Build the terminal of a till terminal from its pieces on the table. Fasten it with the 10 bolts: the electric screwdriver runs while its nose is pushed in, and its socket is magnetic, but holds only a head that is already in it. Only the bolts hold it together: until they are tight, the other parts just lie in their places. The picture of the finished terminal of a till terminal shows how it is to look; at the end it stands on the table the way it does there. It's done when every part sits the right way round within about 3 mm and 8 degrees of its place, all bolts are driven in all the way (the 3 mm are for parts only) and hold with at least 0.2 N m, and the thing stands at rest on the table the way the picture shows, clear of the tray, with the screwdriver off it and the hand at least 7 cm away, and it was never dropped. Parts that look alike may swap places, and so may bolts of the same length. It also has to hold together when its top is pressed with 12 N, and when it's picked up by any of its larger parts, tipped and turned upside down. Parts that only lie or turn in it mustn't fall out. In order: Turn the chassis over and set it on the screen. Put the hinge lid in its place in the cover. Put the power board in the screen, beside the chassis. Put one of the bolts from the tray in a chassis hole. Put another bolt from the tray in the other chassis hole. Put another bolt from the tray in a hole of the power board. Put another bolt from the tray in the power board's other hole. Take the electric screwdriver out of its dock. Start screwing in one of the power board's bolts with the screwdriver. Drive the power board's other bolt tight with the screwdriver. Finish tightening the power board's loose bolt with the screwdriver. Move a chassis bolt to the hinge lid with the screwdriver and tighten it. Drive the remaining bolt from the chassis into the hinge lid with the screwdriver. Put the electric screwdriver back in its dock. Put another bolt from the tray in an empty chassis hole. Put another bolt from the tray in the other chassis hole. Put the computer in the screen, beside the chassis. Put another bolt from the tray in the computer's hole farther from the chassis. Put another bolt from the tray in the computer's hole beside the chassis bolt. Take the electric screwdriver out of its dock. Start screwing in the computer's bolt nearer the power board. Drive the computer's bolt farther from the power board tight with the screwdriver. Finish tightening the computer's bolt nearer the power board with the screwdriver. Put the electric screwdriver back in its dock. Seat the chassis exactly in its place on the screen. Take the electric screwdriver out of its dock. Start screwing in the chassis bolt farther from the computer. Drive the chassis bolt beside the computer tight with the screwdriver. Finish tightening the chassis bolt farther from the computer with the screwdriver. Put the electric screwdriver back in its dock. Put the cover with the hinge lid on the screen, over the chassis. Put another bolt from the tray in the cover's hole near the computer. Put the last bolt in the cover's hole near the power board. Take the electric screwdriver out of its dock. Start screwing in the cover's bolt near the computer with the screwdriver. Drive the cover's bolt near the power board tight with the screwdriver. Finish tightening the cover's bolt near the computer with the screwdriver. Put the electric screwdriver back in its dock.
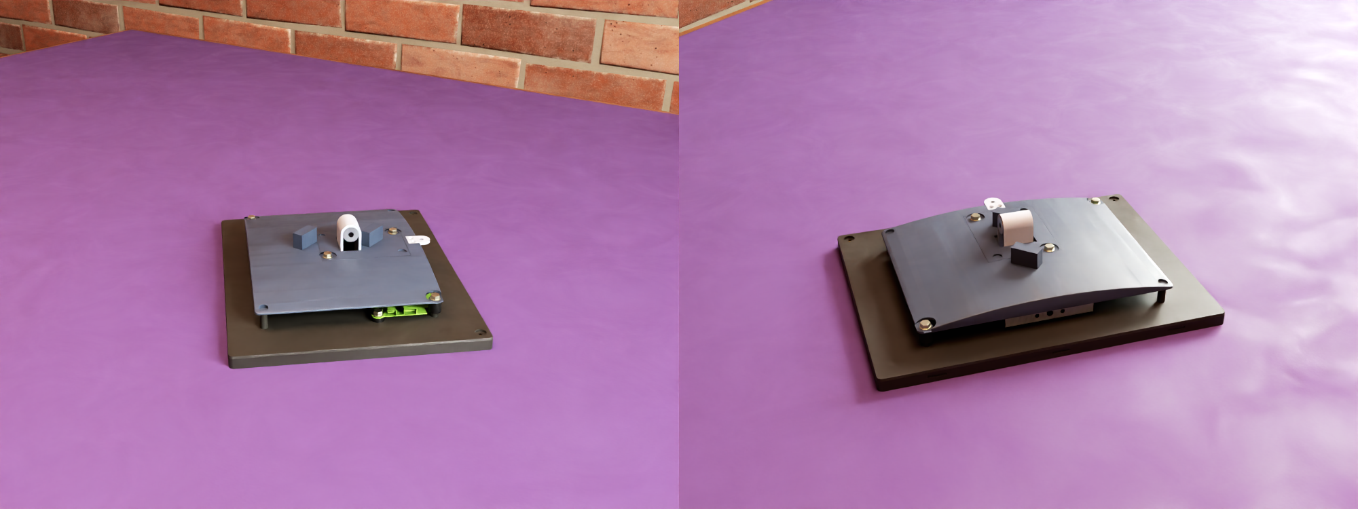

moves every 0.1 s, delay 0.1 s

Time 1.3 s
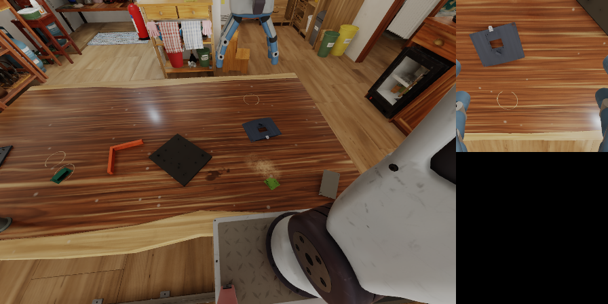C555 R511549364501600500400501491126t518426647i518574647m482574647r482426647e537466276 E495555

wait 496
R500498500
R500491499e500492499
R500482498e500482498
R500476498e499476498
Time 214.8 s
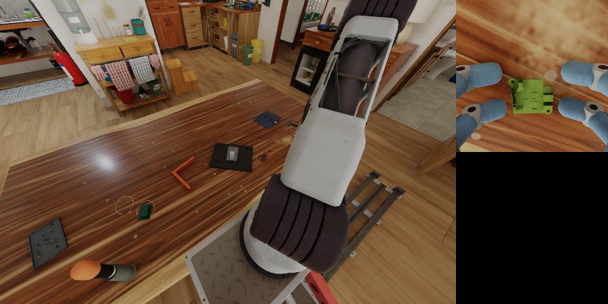C550 R596661401500600500547500588048t518468631i518532630m482532631r482468630e572519356 E466550

R500503500
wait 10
Rt500501499i500498500m500498500r500502500
Rt500504499i500495500m500495500r500505500
Rt500504500
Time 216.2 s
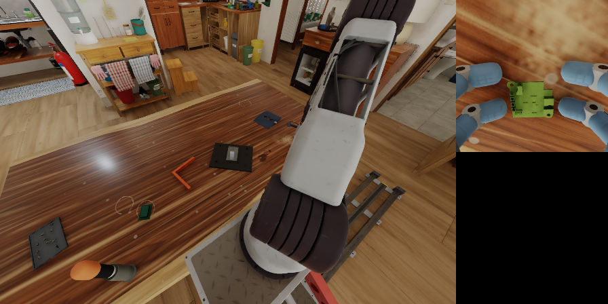C550 R596662401500600500547500588047t518469631i518531630m482531631r482469630e572520356 E466550

Rt500504500i500495500m500495500r500505500
Rt500505500i500495500m500495500r500505500
Rt500504500i500495500m500495500r500505500
Ri500495500m500495500r500505500
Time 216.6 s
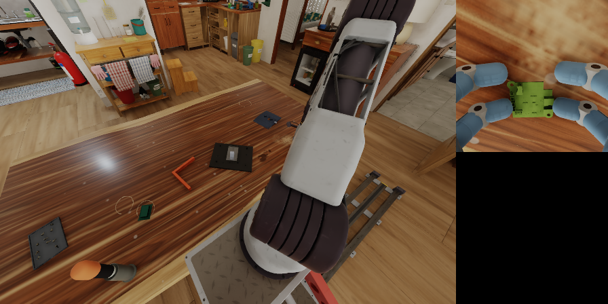C550 R596662401500600500547500588034t518475630i518525630m482525631r482475630e572520356 E466550

Rt500502500i500495500m500500499r500500499
Rt500503500i500495500m500500499r500500499
Rt500503500i500495500
Rt500503500i500495500
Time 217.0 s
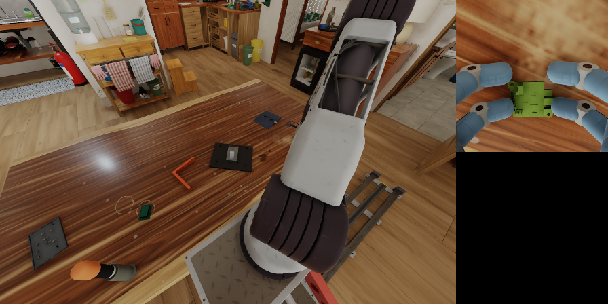C550 R596662401500600500547500588027t518477630i518520630m482525631r482475630e572520356 E466550

Rt500503500i500495500
Rt500503500i500495500
Rt500503500i500495500
Ri500495500
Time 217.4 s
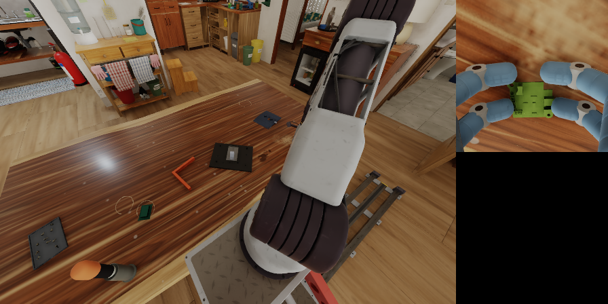C550 R596662401500600500547500588017t518481631i518514630m482525630r482475630e572520356 E466550

Rt500502500i500495500
Rt500502500i500495500
Rt500503500i500495500
Ri500496500
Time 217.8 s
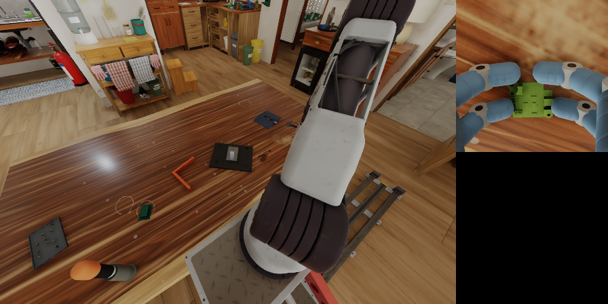C550 R596662401500600500547500588009t518484631i518508630m482525630r482475630e572520356 E466550

Rt500503500i500497500
hold
Rt500502500
Rt500503500
hold
Rt500503500
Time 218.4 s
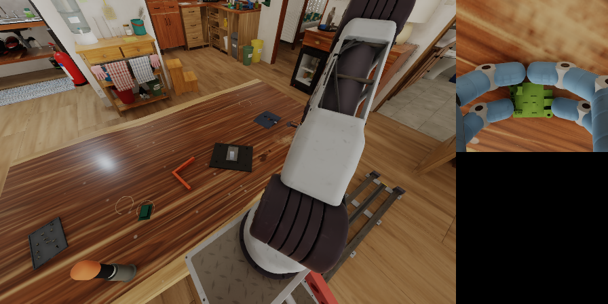C550 R596662401500600500547500588000t518490631i518504631m482525630r482475630e572520356 E466550

Rt500503500
hold
Rt500503500
hold
Rt500503499
Rt500503499
Rt500503499
Rt500503499
Rt500499499i500497499m500499500r500501500
Rt500499498i500496497m500497499r500502499
Rt500500498
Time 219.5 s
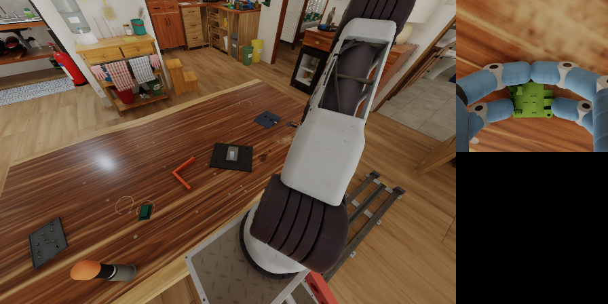C550 R596662401500600500547500588000t518492631i518505631m482525630r482475630e572520356 E466550

Ri500497498
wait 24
R500499500
R501496500
R501495500
R500495500
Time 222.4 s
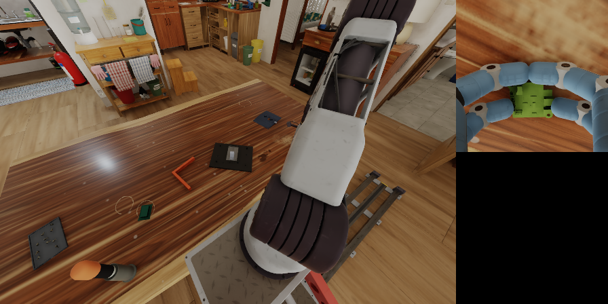C550 R596661401500600501547499588000t518491630i518504630m482525630r482475630e572519356 E466550

R499496500
hold
hold
hold
